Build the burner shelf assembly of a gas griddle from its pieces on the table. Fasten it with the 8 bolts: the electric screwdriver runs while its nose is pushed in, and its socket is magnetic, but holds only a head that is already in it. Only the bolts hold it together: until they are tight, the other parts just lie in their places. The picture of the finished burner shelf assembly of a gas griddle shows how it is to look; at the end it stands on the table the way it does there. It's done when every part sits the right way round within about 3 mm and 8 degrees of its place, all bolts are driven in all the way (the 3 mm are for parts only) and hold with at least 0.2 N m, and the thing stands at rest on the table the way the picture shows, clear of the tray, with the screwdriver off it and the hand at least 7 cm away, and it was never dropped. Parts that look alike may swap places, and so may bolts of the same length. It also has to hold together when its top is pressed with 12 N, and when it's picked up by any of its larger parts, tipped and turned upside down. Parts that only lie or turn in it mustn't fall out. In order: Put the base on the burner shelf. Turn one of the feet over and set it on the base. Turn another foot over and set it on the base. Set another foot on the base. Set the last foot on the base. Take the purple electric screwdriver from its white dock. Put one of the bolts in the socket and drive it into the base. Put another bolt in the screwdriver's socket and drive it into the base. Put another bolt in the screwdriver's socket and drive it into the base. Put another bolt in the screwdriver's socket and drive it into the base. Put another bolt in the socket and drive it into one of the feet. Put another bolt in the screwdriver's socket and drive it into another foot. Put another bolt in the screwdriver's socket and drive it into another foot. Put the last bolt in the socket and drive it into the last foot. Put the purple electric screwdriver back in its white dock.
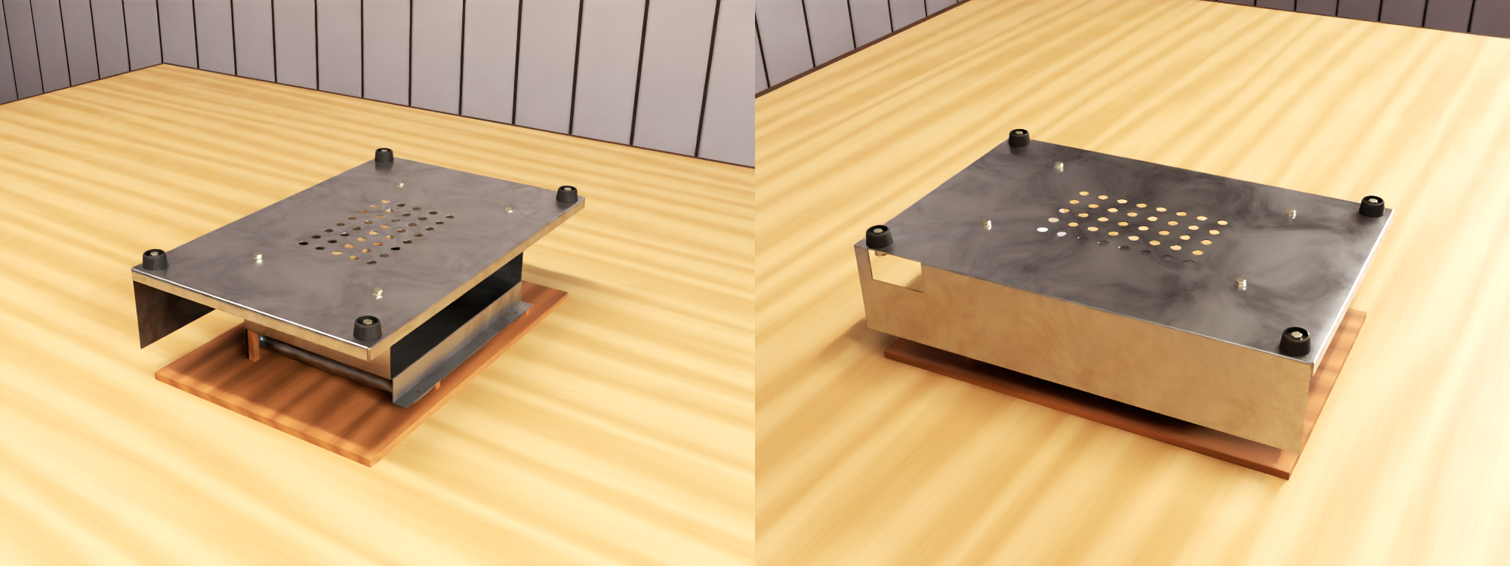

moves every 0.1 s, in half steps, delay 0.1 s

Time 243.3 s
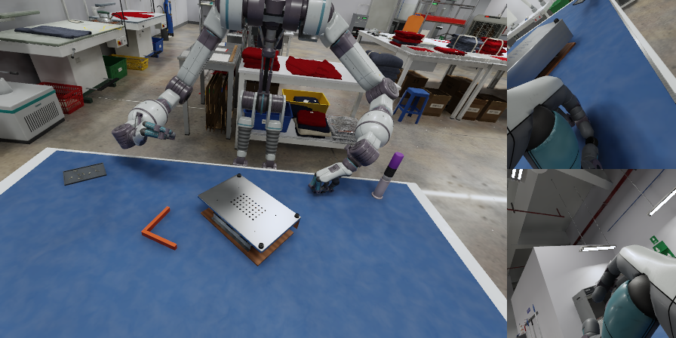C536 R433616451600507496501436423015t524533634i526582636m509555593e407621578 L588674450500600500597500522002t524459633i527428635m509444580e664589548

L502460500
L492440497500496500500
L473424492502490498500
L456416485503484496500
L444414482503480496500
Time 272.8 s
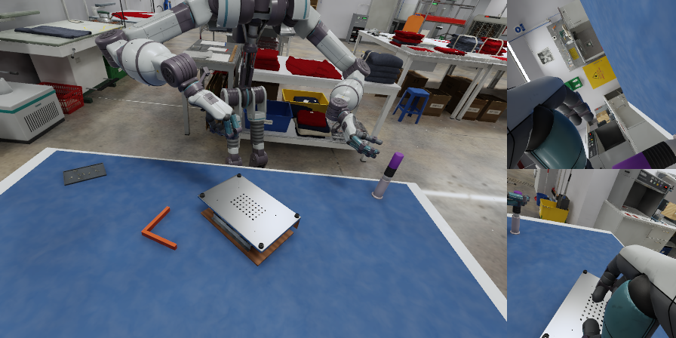C536 R482604434522597507577487438015t524533634i526582636m509555593e364562519 L630616460583516447554499584097t522500655i530385656m506380654e650582610

R493502491494502525500 L527592512497500492500m500501500
R495502491495502521500 L525578512499500494500
R495504493495502518500 L521562509501500494500
R495500495496500512500 L513540506
R496500497497500506500 L506520503
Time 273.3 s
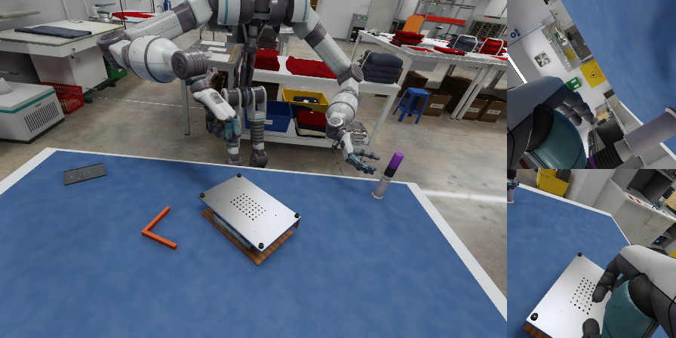C536 R480605431502600501577499436015t524533634i526582636m509555593e367562514 L638637463584509447554496584095t522499655i530385656m506381654e645590614

L502504500500500500500
hold
hold
hold
hold
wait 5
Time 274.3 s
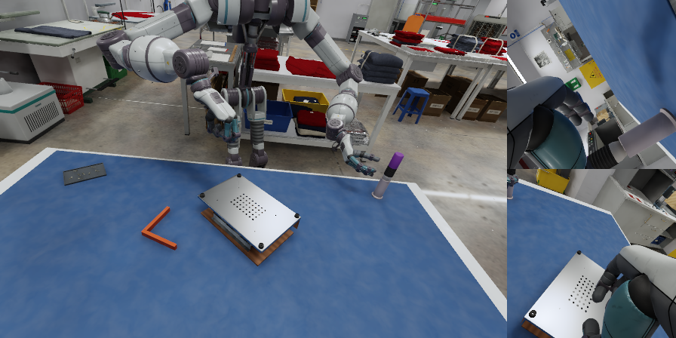C536 R479605431500600500577500436015t524533634i526582636m509555593e367562514 L638640463584508447554496584095t522499655i530385656m506381654e645591614

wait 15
L509502495t500495500i500504500m500502500
L522502487t500489501i500507500m500504500
L536502475t500489500m500504500e504490484
L547502468t499508498i500492499m500499500
L558502462
L563502459
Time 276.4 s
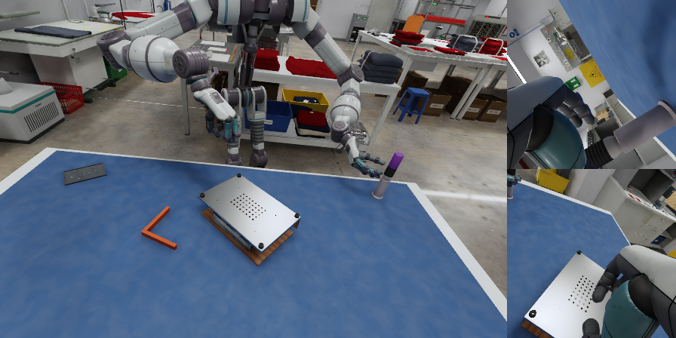C536 R479605431500600500577500436015t524533634i526582636m509555593e367562514 L644640460584508447554496584080t522489655i530392656m506384654e645590611

L563502459
L561502458500502500500e498492469
L556500462
L551498467
L538502477
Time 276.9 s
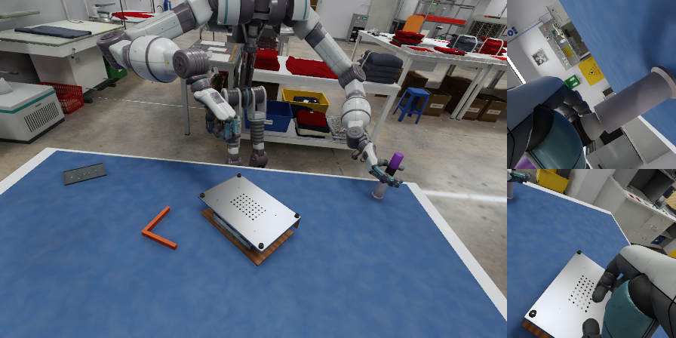C536 R479605431500600500577500436015t524533634i526582636m509555593e367562514 L661640448584507446554496584099t521502653i530382655m506382654e644588604

L527498482
L518500488
L515500492
L509500495
hold
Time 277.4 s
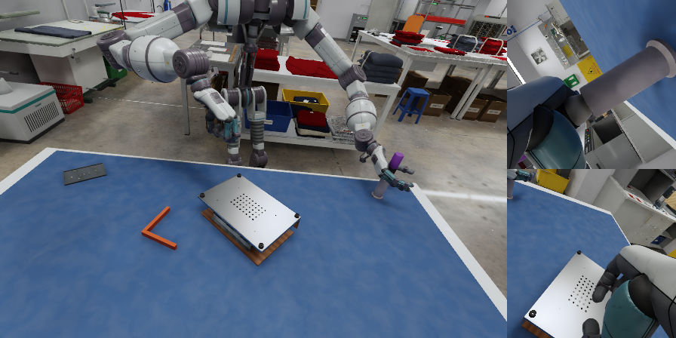C536 R479605431500600500577500436015t524533634i526582636m509555593e367562514 L669640444584508446554496584099t521502653i530382655m506382654e643588600

hold
hold
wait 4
Li500501500
Lt504493501i500519499m500506499
Lt513470500i501550484m501532491
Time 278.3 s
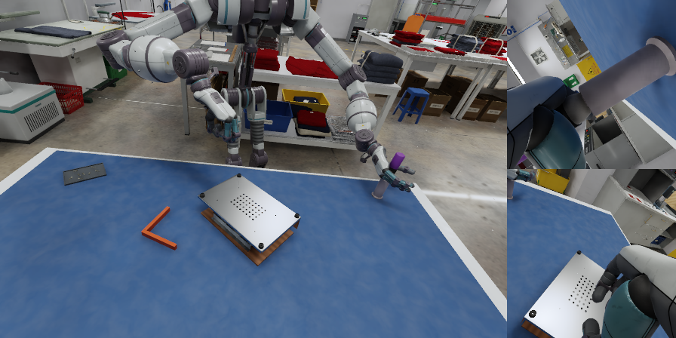C536 R479605431500600500577500436015t524533634i526582636m509555593e367562514 L669640443584508446554496584099t521502653i530382655m506382654e643588600

Lt519448493i500565447m502564459
Lt518436478i500542431m502557435
Lt512451476i499511450m501529439
Lt505471481i500496480m500505467
Lt504487489i500496490m500500488
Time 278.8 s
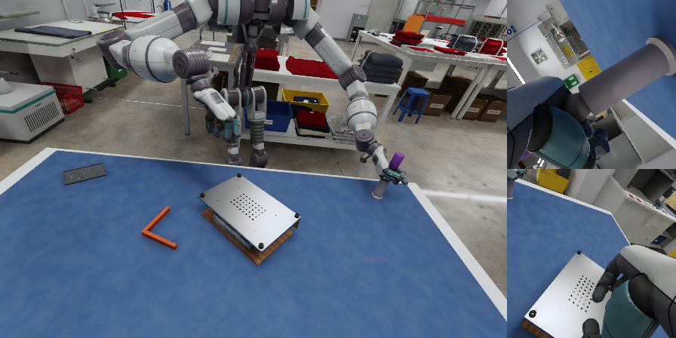C536 R479605431500600500577500436015t524533634i526582636m509555593e367562514 L669640444584508446554496584000t542440641i530451594m508449600e643588600

Lt501493495i500497488m500498490
Lt501493495i500497487m500497491
Li501495488m500497490
Lt500496497i501494487m500496489
Li501494486m500496488
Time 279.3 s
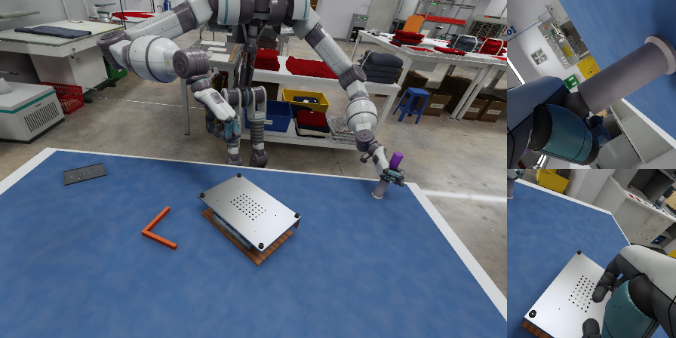C536 R479605431500600500577500436015t524533634i526582636m509555593e367562514 L669640443584508446554496584000t547426630i529451589m508452588e643588600

L498496500i501493485m500496487
L500486500m500495487
L500470500i501492484m500495486e514482502
L502454498m500494485
L504442499i501492484
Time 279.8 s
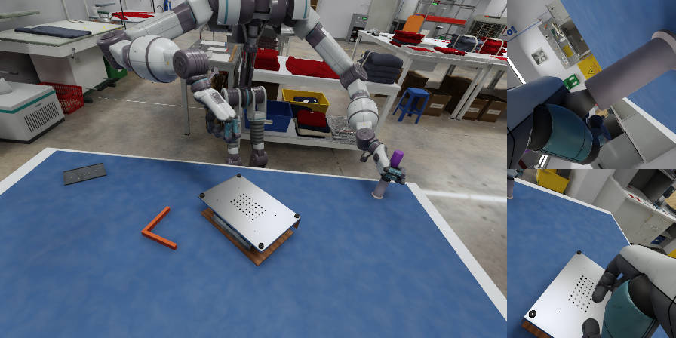C536 R479605431500600500577500436015t524533634i526582636m509555593e367562514 L669636443584507446554496584000t547426629i530452588m508452587e645587600

L500436500i501492483m500493484
L500418500m500492484e531454509
L500402500i501492483
L500400500i501492483m500491484e535440507
L500410500
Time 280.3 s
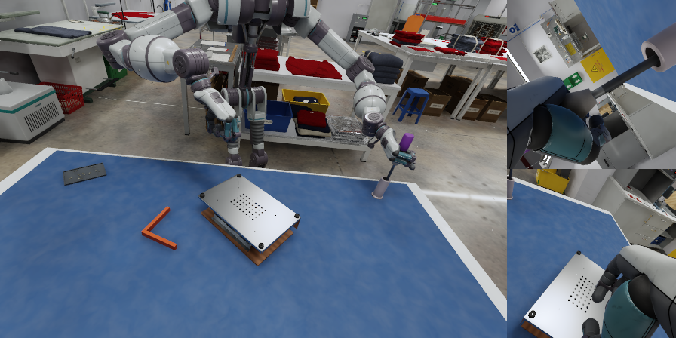C536 R479605431500600499577500436015t524533634i526582636m509555593e367562514 L670616443584507446554496584000t547426629i530452587m508453585e651577603

L502422500i501492482
L502436500
L500460500
L498482500t499496498
Le505490497
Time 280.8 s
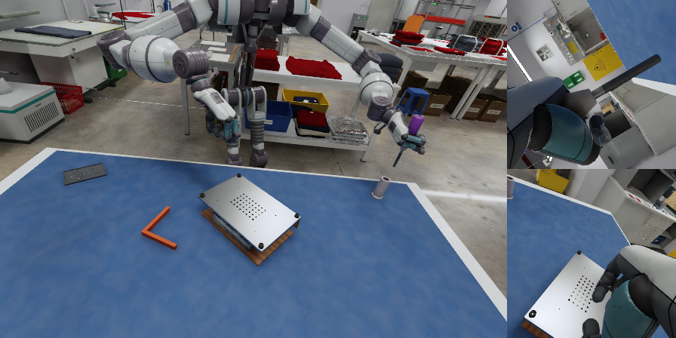C536 R479605431500600500577500436015t524533634i526582636m509555593e367562514 L670600443584507446554496584000t547426629i529453586m508454585e657567604

hold
Li500491482
L500500500501500504500
hold
L500498500 B500499499
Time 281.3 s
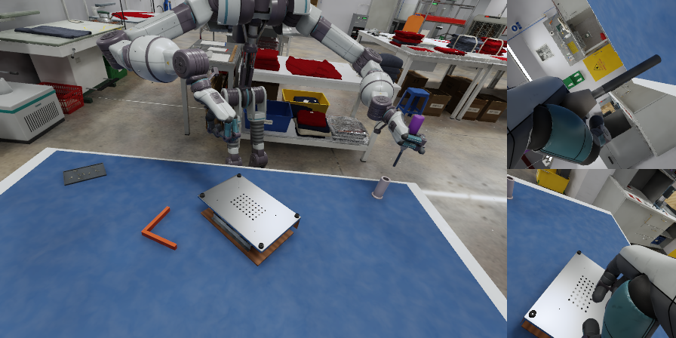C536 R479605431500600500577500436015t524533634i526582636m509555593e367562514 L670600443584508446554496584000t547426630i529453586m508454585e657566604

B500496497
B500493494
B500489492
B501485489
B501481486
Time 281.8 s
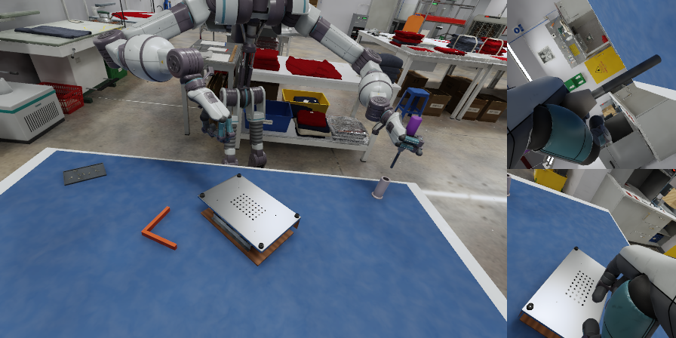C536 R473605430500600500576500435015t524533634i526582636m509555593e364562515 L664600439583508444556496583000t547426630i529453586m507454585e655566600

Li501491482 B501479483
Lm500490486 B500476481
B500473480
B500470478
B501468476
